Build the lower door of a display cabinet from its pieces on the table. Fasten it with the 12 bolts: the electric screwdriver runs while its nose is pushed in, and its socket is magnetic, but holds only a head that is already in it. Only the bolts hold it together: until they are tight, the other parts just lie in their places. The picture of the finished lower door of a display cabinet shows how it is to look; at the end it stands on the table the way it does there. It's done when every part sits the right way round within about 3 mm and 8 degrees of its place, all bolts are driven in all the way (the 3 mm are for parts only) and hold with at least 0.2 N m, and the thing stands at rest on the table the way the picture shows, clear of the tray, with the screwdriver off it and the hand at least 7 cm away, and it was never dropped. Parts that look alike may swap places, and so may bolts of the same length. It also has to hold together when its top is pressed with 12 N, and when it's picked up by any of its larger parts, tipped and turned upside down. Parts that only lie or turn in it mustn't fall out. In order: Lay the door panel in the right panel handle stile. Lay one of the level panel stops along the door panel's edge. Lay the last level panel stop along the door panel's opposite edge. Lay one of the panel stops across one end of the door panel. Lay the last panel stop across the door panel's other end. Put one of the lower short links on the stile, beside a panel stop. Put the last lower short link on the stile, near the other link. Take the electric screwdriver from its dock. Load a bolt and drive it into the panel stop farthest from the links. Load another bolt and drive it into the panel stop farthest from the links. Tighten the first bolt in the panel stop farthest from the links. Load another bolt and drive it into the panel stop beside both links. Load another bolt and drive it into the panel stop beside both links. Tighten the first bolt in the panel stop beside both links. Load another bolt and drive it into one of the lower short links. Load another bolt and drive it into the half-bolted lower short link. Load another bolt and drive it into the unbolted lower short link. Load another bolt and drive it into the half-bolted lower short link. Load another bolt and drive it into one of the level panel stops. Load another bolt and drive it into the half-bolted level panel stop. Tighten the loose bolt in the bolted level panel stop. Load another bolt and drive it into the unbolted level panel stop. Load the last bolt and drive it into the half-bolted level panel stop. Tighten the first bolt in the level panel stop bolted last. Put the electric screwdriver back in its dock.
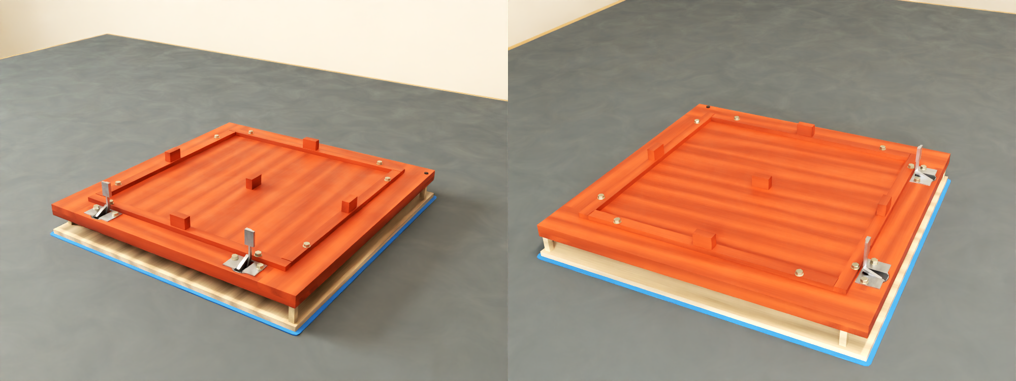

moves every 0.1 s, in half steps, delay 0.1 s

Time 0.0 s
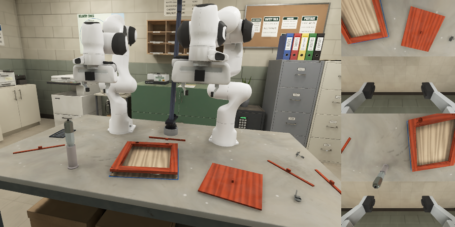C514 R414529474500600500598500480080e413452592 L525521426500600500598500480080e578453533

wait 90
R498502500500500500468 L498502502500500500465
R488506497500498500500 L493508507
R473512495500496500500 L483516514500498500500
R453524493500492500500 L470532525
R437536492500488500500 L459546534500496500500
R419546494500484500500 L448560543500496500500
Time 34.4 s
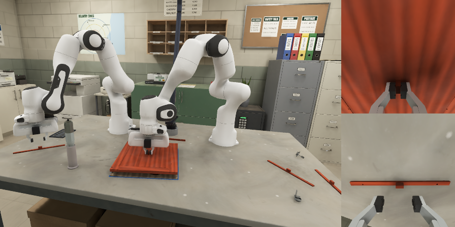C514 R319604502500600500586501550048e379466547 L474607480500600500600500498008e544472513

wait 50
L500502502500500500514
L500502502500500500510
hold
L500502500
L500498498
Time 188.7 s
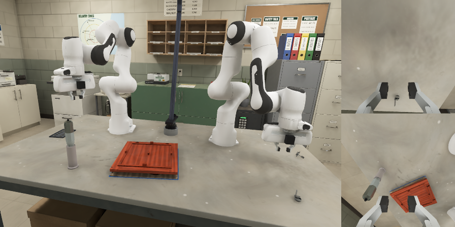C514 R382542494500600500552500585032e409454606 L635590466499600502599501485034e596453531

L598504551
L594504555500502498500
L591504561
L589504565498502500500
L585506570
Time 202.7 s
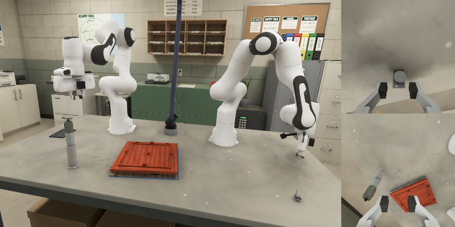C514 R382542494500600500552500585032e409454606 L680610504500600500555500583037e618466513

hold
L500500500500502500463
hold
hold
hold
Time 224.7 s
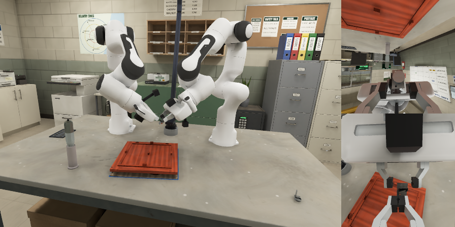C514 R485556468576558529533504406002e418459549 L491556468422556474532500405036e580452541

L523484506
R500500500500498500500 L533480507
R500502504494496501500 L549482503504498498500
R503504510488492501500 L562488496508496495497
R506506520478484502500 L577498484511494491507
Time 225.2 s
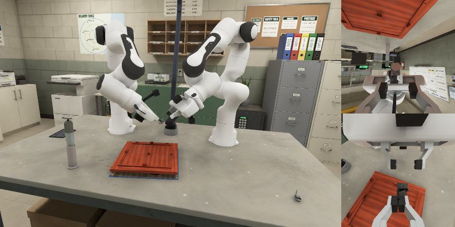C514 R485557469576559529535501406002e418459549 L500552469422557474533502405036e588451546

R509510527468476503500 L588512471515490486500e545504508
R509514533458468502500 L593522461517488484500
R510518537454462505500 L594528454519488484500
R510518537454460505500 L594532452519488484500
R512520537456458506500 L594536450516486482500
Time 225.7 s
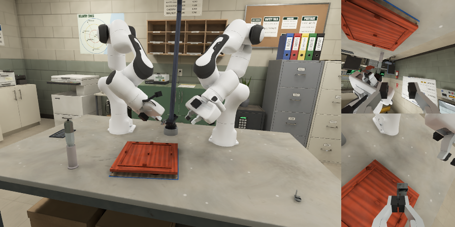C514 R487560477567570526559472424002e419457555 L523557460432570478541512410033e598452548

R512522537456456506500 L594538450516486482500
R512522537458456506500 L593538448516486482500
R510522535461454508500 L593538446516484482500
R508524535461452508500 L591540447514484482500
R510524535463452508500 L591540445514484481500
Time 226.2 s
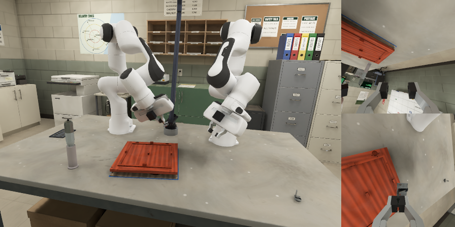C514 R490566486553582522584454470002e421455561 L548567447446583483555518418033e593451543

R510526535465452510500 L591540445514484481500
R510528535467450509500 L589540447514484482500
R510526535469448509500 L587542447512484483500
R510528535471446511500 L587544447512482481500
R509528533473446511500 L585546449512482481500
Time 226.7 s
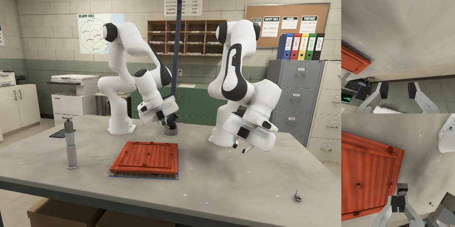C514 R492573496537592515588460526002e423454565 L572578433463592488569519430033e584454527

R507532531475446513500 L585546447510482481500
R507530529477446512500 L583546445510484481500
R507532529479444512500 L583546447510484479500
R507532527481444514500 L583548447508482479500e468550425
R507534527483444514500 L583550447508482479500
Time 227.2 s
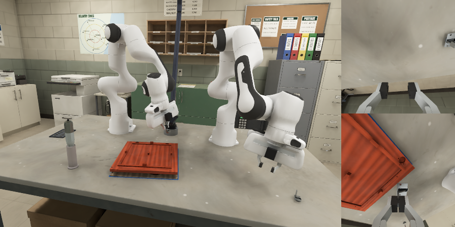C514 R494581504520598509564480574002e426455564 L595590419481598494581512443033e576463507

R507534527485442516500 L583550447506482479500
R505536526487442515500 L576546452504484481500
R506536521489446515500 L562540462505488485500
R504538518491454513500 L545530471503492490500
R504536516493462511500 L528520481501494492500
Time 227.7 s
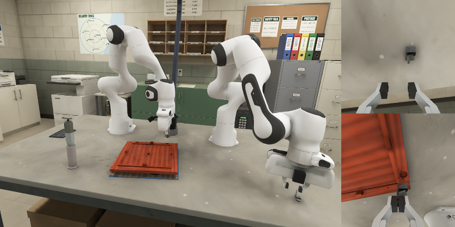C514 R496591510502600503519497598002e430457559 L615602407497600500590503456033e572478489

R501534510497476506500 L511508491
R501530506498488504500 L502502498
R500522502
R500514500500498500500
R500506500
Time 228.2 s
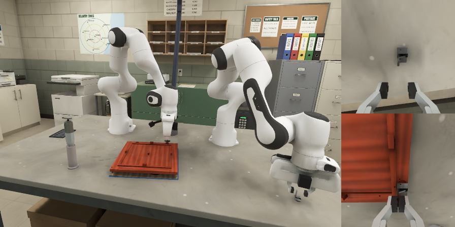C514 R496598512497600500503500600002e434461553 L617604405500600500591500458033e571482486

hold
hold
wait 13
R500500500500500502500
R502504500501498510500
R504508500500496520500
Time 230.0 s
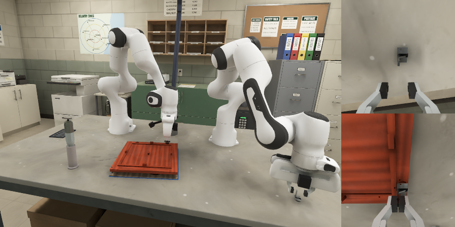C514 R496599512496600500503500600002e434461553 L617604405500600500591500457033e571481486

R504510500501496526500
R504506500500498524500
R504504500499498514500
R502504500
R502504500
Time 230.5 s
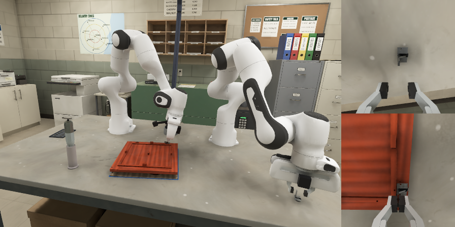C514 R497601512479598500500500600002e439464551 L617604405500600500591500457033e571481486

R504502500
R502502500499500492500
R498502500500500482500
R496502500500502476500
R494504501500502476500
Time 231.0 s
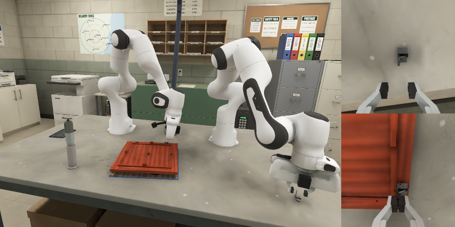C514 R497601512487599500500500600002e438464550 L617604405500600500591500457033e571481486

R496504500500500484500
R498504500501500492500
R498506500500500496500
R500506500
R500504500
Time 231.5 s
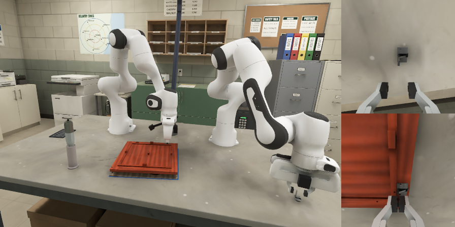C514 R496602512498600500500500600002e436463550 L617604405500600500591500457033e571481486

hold
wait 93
R500504500500500500515 L500500500500500500486
R500504500500500500510 L502502504
L505504510
R500498500 L508506519e496498502
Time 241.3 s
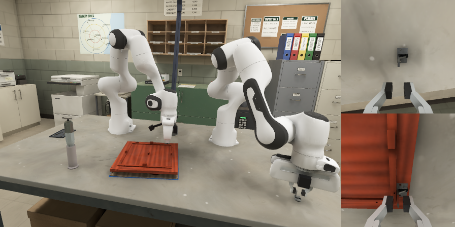C514 R496603512498600500500500600012e436463549 L617604406500600500590500457019e571481486

R500490500 L513508529
R498478498 L515512531
R498464498500500500540 L517514528500500500500
R491448495502500496540 L508516519
R483432494503498492540 L505514512
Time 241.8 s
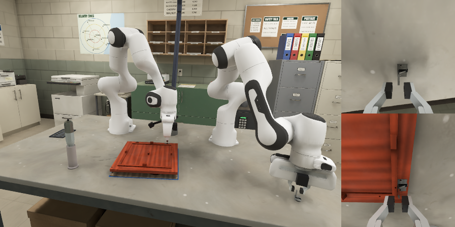C514 R496597512498600500500500600013e433461552 L621607413500600500590500457019e572480487

R473420487505496487540 L500512504
R468410485506496483527 L502508502500500500481
R460406482508496481500
R456406480508496481500
R451408477506496479500 L500498500
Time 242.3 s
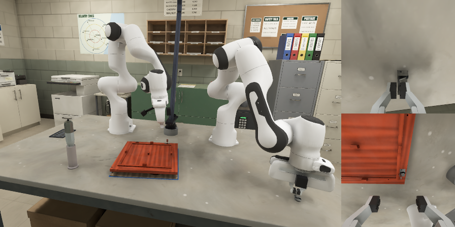C514 R488575508513599505496496600062e423453573 L621610414500600500590500457003e573481486

R447410475506496479500 L500496500
R443412474506496479500 L502488500
R441416474508496479500 L502478500
R435420472508496479500 L500468500
R431424469506496479500 L498462500
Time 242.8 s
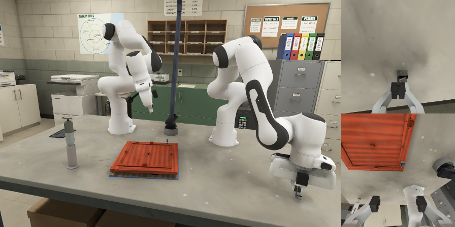C514 R473552502532594511491492599062e413452593 L621606414500600500590500457002e573480487

R426430467506496479500 L500464500
R422438466506496479500 L502474500
R418444462506496479500 L500486500
R416448460506496479500
R411456459506496479500
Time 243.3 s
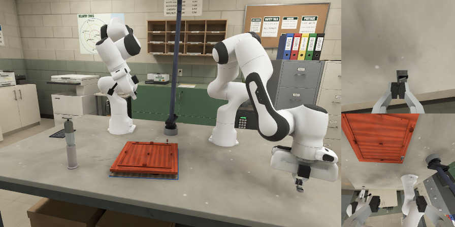C514 R453535493549586516485490598062e408452597 L621599414500600500590500457002e573475491

R409462457506496479500
R405472455506496477500
R405480455506496477500
R403490455506496477500
R403498455506498479500
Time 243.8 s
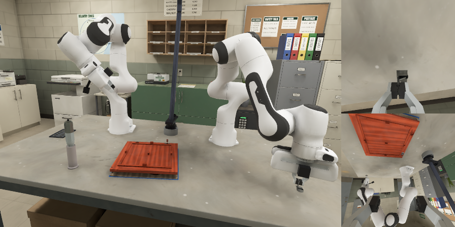C514 R429526481564574522478490597062e405451586 L621599414500600500590500457002e573475491

R403508455506498479500
R405516455504498478500
R407528457504498478500
R407536457504498478500
R411546459506496477500
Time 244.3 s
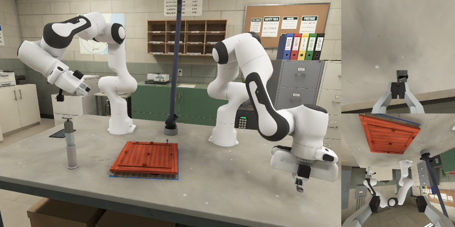C514 R405530470576559525474492596062e402454563 L621599414500600500590500457002e573475491

R416554462506498477500
R424562465504498476500
R426570467504498476500
R433578469506498477500 L500500500
R439584470506500477500
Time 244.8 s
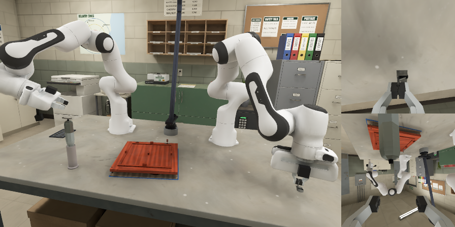C514 R384544460586542529470495595062e394468536 L621599414500600500590500457002e573475491

R447588473504500478500
R452594479504498476500e445604437
R464590483502500478500
R479584488502500482500
R497564492503500486500
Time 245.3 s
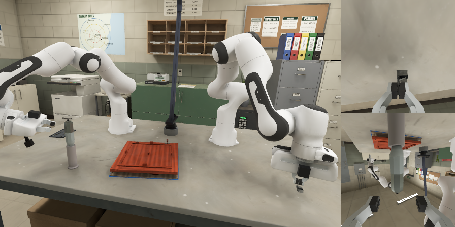C514 R371567454592524531468499595062e380493518 L621600414500600500590500457002e573475491

R512550501503500490500 L500500500
R519528504
R519512506
R515502505500500500500
hold
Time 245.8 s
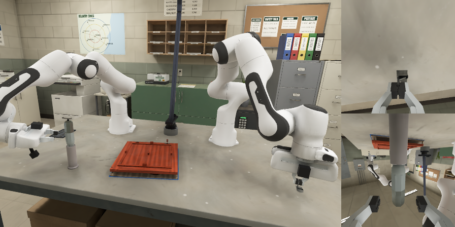C514 R374576454593517531468500595062e377501515 L621600414500600500590500457002e573475491

R500502500
hold
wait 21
L498498500
L488496499500508500500
L474492501500516500500
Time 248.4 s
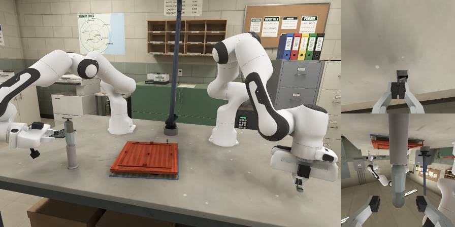C514 R375576454593517531468500595062e378501515 L621599414500600500590500457002e573475491

L450486503500530500500
L432480505500542500500
L412474507500554500500e482472538
L403472512500560500500
L397472516500564500500
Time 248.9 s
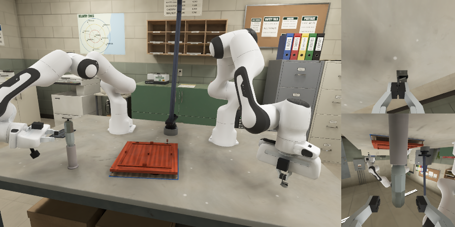C514 R375576454593517531468500595062e378501515 L604594415500600500568500427002e571470497

L398476522500564500500
L394478525500564500500
L396478528502564500500
L397480532502564502500
L399482536500564502500
